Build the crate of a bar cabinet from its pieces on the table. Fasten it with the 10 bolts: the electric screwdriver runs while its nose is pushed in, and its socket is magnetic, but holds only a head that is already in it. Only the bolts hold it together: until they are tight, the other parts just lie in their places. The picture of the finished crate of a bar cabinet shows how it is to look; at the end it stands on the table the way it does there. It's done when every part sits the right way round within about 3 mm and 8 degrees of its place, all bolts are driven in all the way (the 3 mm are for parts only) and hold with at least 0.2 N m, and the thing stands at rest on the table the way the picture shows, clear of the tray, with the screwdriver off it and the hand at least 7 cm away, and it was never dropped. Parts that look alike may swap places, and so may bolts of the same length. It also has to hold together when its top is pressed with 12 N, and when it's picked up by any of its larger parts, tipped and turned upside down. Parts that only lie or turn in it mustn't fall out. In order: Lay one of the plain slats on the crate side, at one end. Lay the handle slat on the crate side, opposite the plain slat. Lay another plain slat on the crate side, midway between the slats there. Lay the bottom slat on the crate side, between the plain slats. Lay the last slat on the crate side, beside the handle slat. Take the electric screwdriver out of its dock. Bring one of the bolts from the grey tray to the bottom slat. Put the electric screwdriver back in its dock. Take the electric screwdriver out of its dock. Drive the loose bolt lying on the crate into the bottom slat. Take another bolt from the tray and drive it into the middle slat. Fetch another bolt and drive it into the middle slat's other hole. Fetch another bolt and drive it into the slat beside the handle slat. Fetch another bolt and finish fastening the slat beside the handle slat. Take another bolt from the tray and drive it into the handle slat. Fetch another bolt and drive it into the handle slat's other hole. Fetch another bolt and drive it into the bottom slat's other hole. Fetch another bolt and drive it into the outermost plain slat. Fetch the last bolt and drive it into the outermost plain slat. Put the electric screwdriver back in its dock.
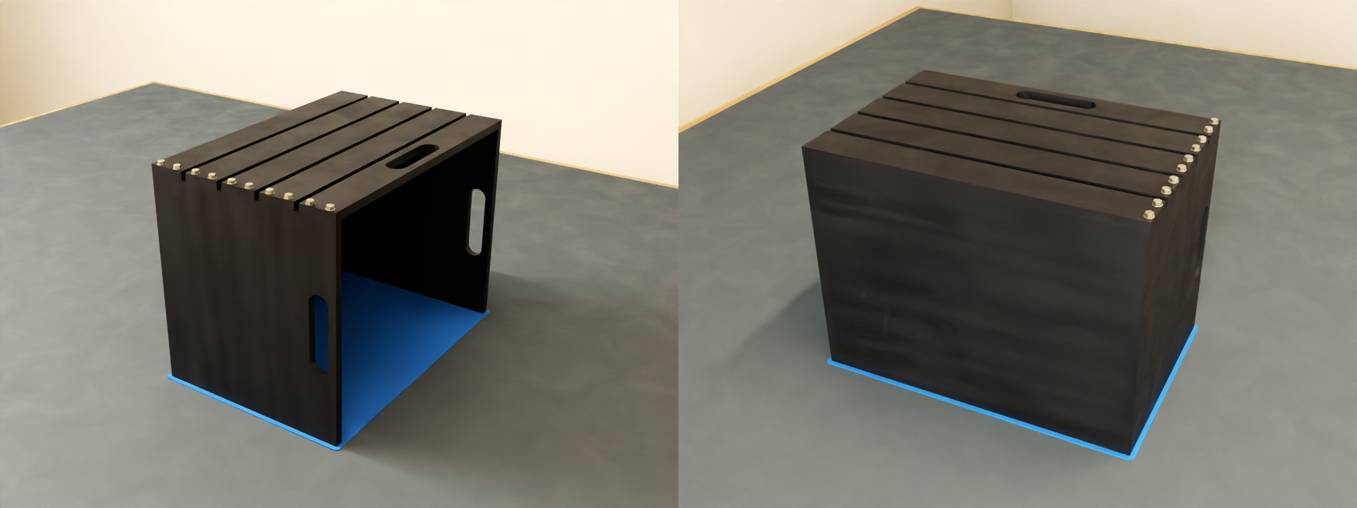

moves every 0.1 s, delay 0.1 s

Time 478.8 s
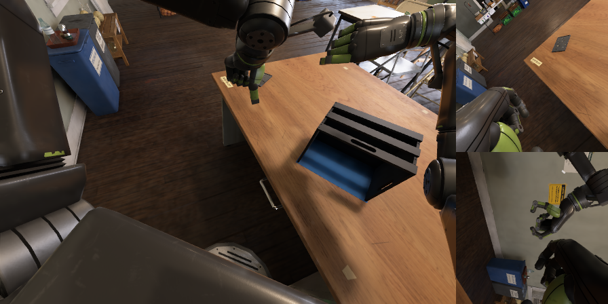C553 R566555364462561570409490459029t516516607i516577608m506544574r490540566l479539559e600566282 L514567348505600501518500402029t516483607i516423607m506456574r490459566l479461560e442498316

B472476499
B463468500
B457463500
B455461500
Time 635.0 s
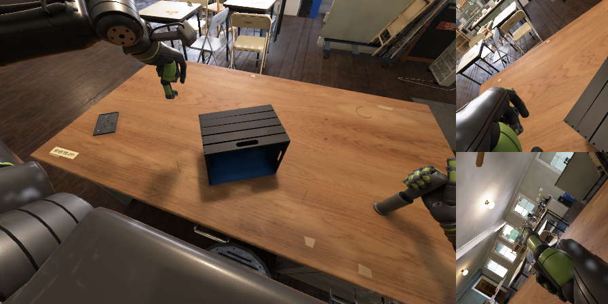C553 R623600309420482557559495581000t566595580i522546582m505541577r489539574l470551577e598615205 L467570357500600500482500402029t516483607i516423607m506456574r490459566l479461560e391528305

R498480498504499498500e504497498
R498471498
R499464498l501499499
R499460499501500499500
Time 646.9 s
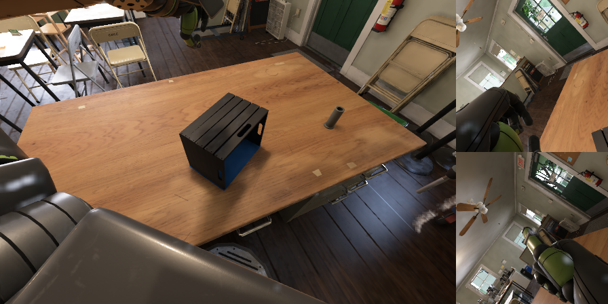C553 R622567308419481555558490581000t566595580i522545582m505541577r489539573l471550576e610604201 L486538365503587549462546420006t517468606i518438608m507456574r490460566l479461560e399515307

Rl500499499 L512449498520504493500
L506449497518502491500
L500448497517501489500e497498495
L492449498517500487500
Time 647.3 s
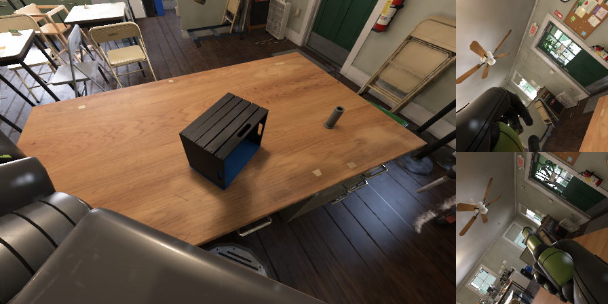C553 R622567308419481555558490581000t566595580i522545582m505541577r489539573l471549576e610604201 L492516366514570570463570438006t517468606i518438608m507456574r490460566l479461560e400512305

L483451498516498485500
L474456499513495483500e488508493
L465461500511493482500
L458469502509492483500
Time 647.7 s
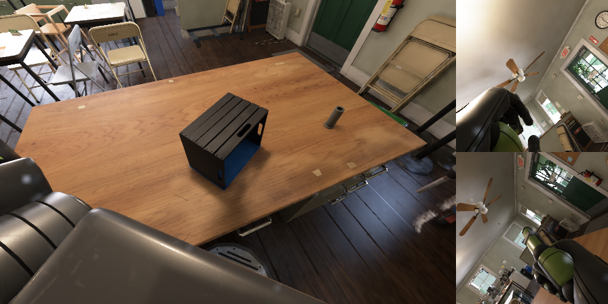C553 R622567308419481555558490581000t566595580i522545582m505541577r489539573l471549576e610604201 L487495366524548584482588455006t517468606i518438608m507456574r490460566l479461560e397514303

L452478505507491483500
L448486506505490483500
L446493507502489484500
L447498507501489485500
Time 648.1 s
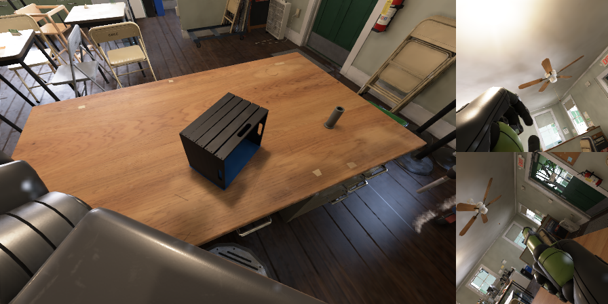C553 R622567308419481555558490581000t566595580i522545582m505541577r489539573l471549576e610604201 L467484368523533592511593464006t517468606i518438608m507456574r490460566l479461560e389523300

L449503508500489485500
L451509508498489486500
L452514508497489487500
L452518507496488488500
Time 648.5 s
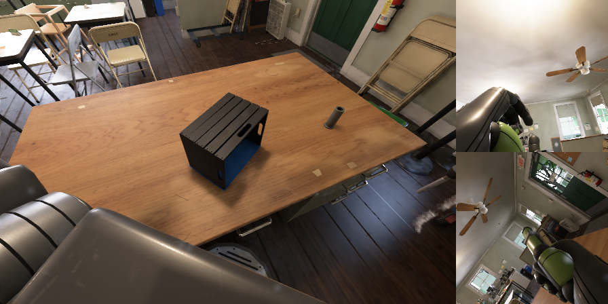C553 R622567308419481555558490581000t566595580i522545582m505541577r489539573l471549576e610604201 L445485372515529595536587468006t517468606i518438608m507456574r490460566l479461560e384533297

L451520506496488488500
L451523506496489488500
L453526504495489489500
L455530501494489490500
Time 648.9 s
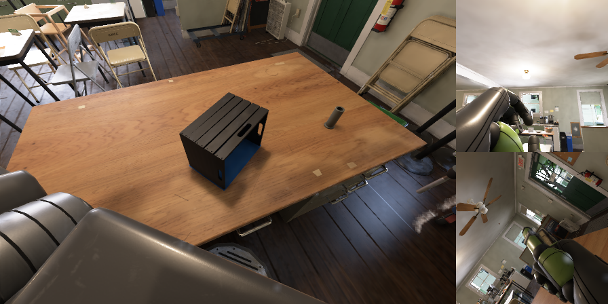C553 R622567308419481555558490581000t566595580i522545582m505541577r489539573l471549576e610604201 L424494375505532594556577471006t517468606i518438608m507456574r490460566l479461560e380542293

L458531497494489490500
L460533495493489490500
L460534495493489491500
L461535495493489491500e496522488
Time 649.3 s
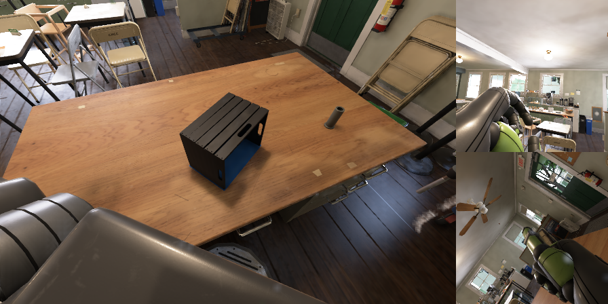C553 R623567308419481555558490581000t566595580i522545582m505541577r489539573l471549576e610604201 L405508374495541591572565475006t517468606i518438608m507456574r490460566l479461560e377551287

Re500500500 L463535494493489491500
L465536492492489491500e498520488
L468537488492490491500
L469541485492490491500
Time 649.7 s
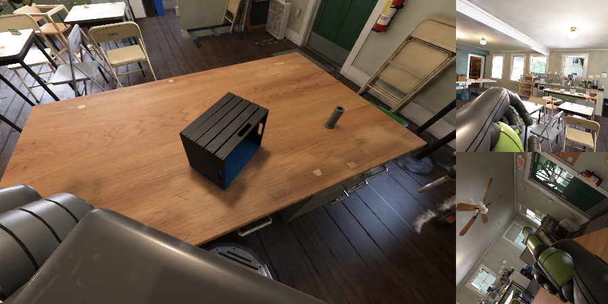C553 R623567308419481555558489581000t566595580i522545582m505541577r489539573l471549576e610604201 L389524371487551585583552481006t517468606i518438608m507456574r490460566l479461560e375560281

L469540483491490492500
L470540482491490493500
L472540482491489492500e501519485
L473539481491489492500
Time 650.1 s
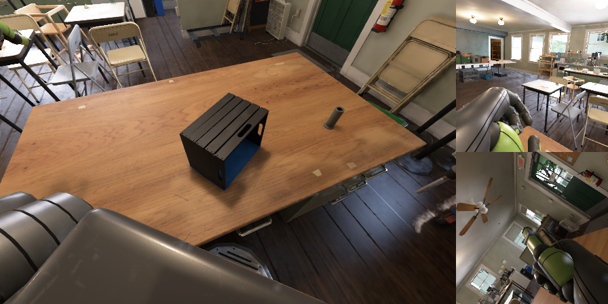C553 R623567308419481555558490581000t566595580i522545582m505541577r489539573l471549576e610604201 L375543364483563575591539488006t517468606i518438608m507456574r490460566l479461560e375569273

L475539479491490492500
L478539475491490492500
L481539471491490493500e504518481
L483539468491490493500
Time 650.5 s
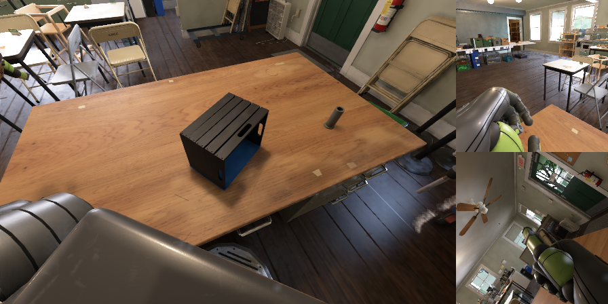C553 R623567308419481555558490581000t566595580i522545582m505541577r489539573l471549576e610604201 L364560355480575564596527498006t517468606i518438608m507456574r490460566l479461560e376577266

L484539468490490493500
L483539468490489493500
L483538468490489492500e507514480
L485537468490490492500
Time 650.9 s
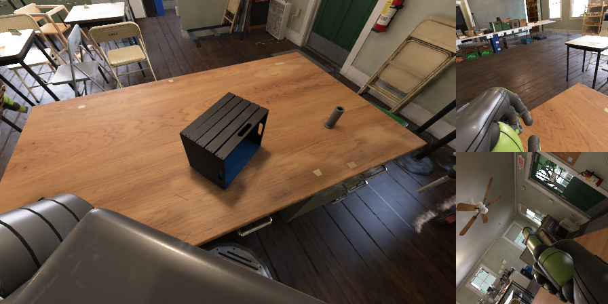C553 R623567308419481555558490581000t566595580i522545582m505541577r489539573l471549576e610604201 L357578340480585549598518510006t517468606i518438608m507456574r490460566l479461560e378583256

L487537467490490493500
L490535464490489493500e501494471
L494532461490489493500e497481466
L498529458490490493500e497476464
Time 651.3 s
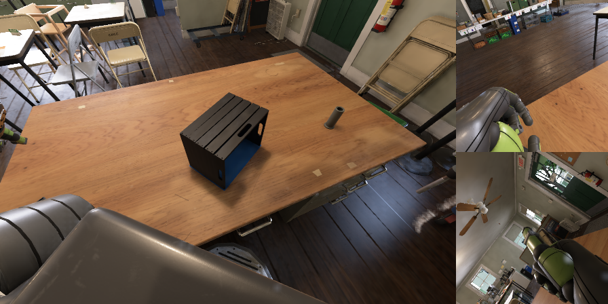C553 R623567308419481555558490581000t566595580i522545582m505541576r489539573l471549576e610604201 L351594325483593534597509523006t517468606i518438608m507456574r490460566l479461560e381587246

L500529456490490493500e499475466
L501528455490489493500e500472468
L501528455490489493500e501469471
L500527456490489492500e501466475
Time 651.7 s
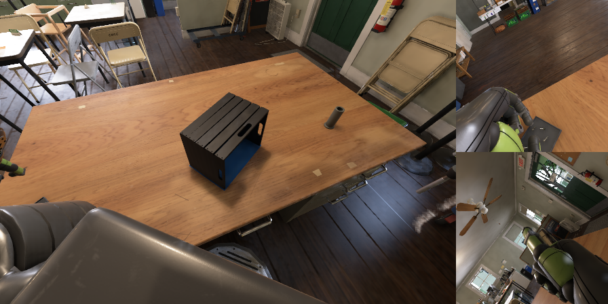C553 R623567308419481555558490581000t566595580i522545582m505541576r489539573l471549576e610604201 L351607306489598518593504537006t517468606i518438608m507456574r490460566l479461560e380576232

L500526459490490493500e500464482
L500522465491492494500e500466488
L500515475494494496500e500474493
L500509485497496497500e499482497
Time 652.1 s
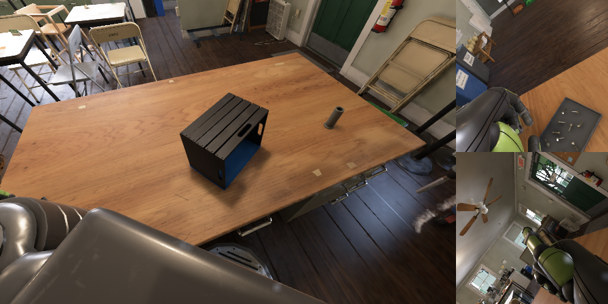C553 R623568308419481555558489581000t566595580i522545582m505541576r489539573l471549576e610604201 L351619288497600503587501550006t517468606i518438608m507456574r490460566l479461560e380562223

Re502502499 L501504494
Le500499500
L500498501499500500500
hold
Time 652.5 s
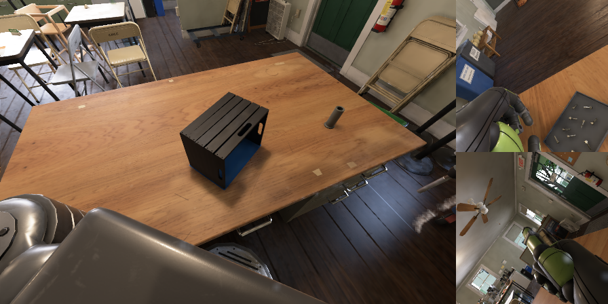C553 R623566308419481555558489581000t566595580i522545582m505541576r489539573l471549576e610604201 L352620283500600501585500553006t517468606i518438608m507456574r490460566l479461560e380555222

hold
hold
hold
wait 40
L500501502500499500500t500499500i500501500
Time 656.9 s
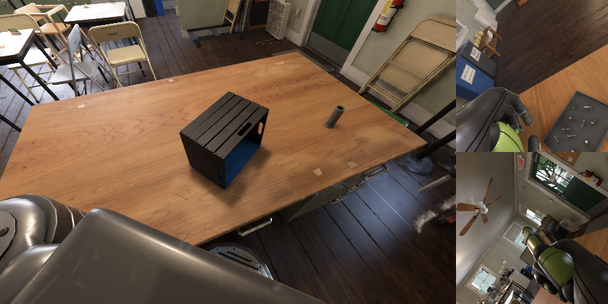C553 R623566308419481555558489581000t566595580i522545582m505541576r489539573l471549576e611604201 L352620283500600500585500553006t517468606i518438608m507456574r490460566l479461560e380555223

L498505505501498500500e497498507
L496510510501495499500t500498499i500502499e493495514
L494516514501493498500t501497499i501503499m500500497r500500497l500500498e490494523
Re501502500 L492521517502491498500l500500497
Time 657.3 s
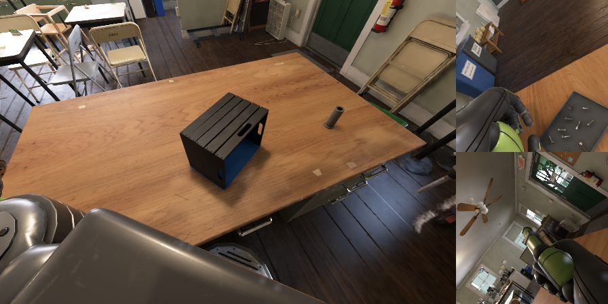C553 R623567308419481555558489581000t566595580i522545582m505541576r489539573l471549576e610604201 L350624286501600501582499557004t517467606i518439608m507456574r490460566l479461560e378555226

L490522518502490498500i500502499m500500497r500500497e491507526
Ri500499496 L490522518502490498500t500499500m500500497r500500497l500500498
L491519516502490498500t500499500i500501500m500500497l500499498
L493517514502492498500i500501500r500499498
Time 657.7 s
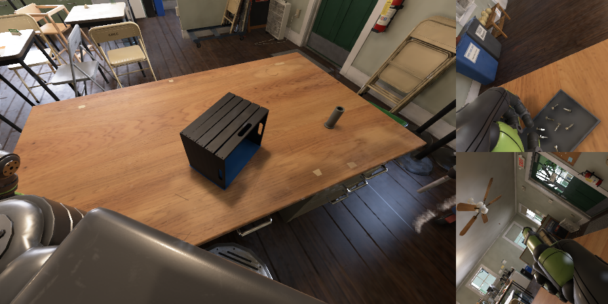C553 R623567308419481555558489581000t566595580i522545582m505540576r489539573l471549576e610604201 L346634293504600504573494568001t518465606i518441607m507456569r490460562l479461556e375557237

L495511510501494499500t500499500i500501500m500500498l500499498
L498506506t500501501i500499501m500500503r500500502l500500502
hold
hold
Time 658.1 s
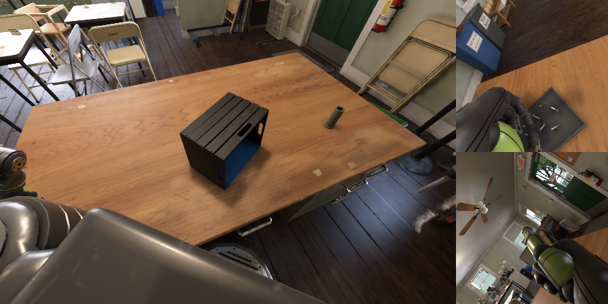C553 R623567308419481555558490581000t566595580i522545581m505540576r489538573l471549576e610604201 L345638297505600506567492574000t518464606i519442607m507457569r490459562l479460556e373560243

L500499500m500500502r500500502l500500502
Lm500500502r500500502
Lm500500502r500500502
Lm500500502r500500502l500501501
Ll500501501
hold
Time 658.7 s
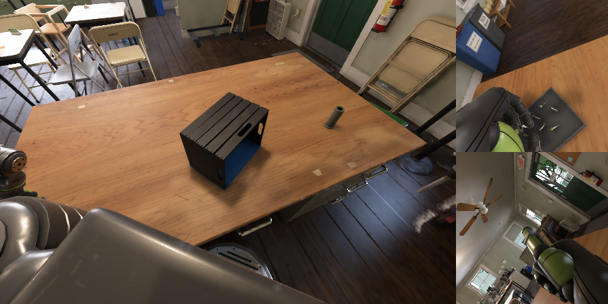C553 R623567308419481555558490581000t566595580i522545581m505540576r489538573l471549576e610604201 L344638297505600506567492573002t518465607i519441608m507457573r490459565l479460559e373560244

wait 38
R497498501500499500500 L499501502500499500500
R490496502500497500500 L496506503
R479493503500494499500 L493511505
R465489505500490499500 L491516506
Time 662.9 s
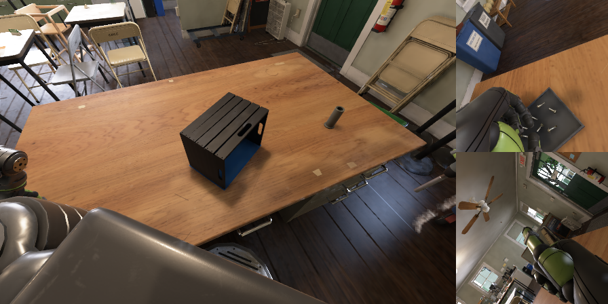C553 R619566309417481553555490583000t566595580i522545581m505540576r489538573l471549576e610604202 L343640298505600506567492574002t518465607i519441608m507457574r490459566l479461559e373560245

R455486505499487500500e508496504 L491518505500499500500
R451484505499485500500 L495517503
R452484504500485500500e510494510 L499513501
R452484504500485499500 L501508501
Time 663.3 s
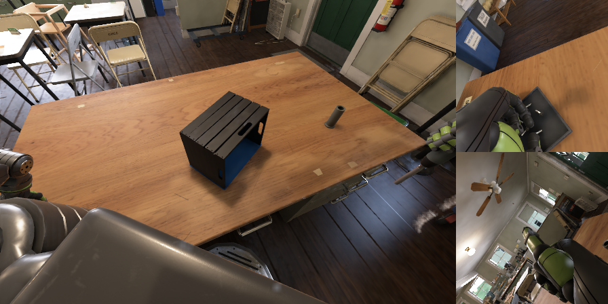C553 R600559310409481536538490592000t566595580i522545581m505540576r489538573l471549576e613602203 L340647299505600506566492575002t518465607i519441608m507457574r490459566l479461559e373562249

R452486504500485499500 L501504500
R451486504500485500500
R450485505500485500500l500499498 Lt499500500
R449484506500485500500m500500495
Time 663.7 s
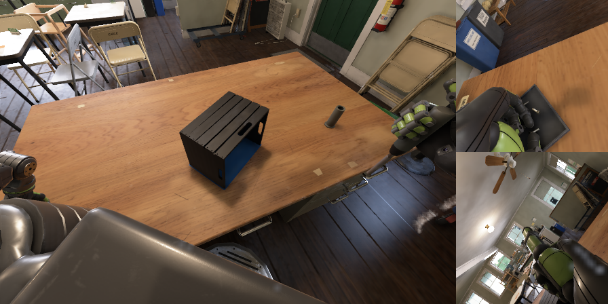C553 R578553311403481514516490598000t566595580i522545581m505540576r489538573l471549576e616600211 L340649299505600506566492575001t518465607i519441608m507457574r490459566l479461559e373563251

R450484507500485500500e505494534 Lt499496500i500505500
R451485507499486500500r500500496 Lt500496500
R451485507500486499500 Lt500496500
R451485506500486499500 Li500504500
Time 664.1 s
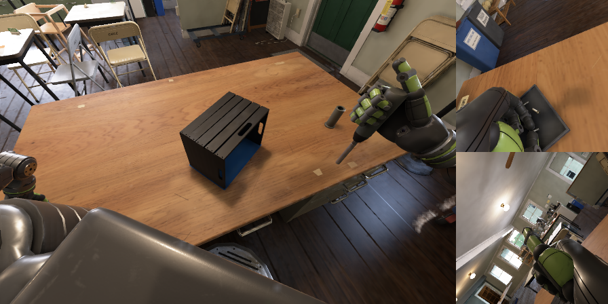C553 R556547312402480492494490599000t566595580i522545581m505540576r489538573l471549576e617599226 L340649299505600506566492575000t517462607i519445607m507457574r490459566l479461559e373563250

R450485505500485500500 Lt500497500
R448484505500485500500 Lt500496500i500503500
R450485505500486499500 L500500500t500499498i500501499
R455488504500487499500 Lt501499498i501502498m500500497r500500497l500500498
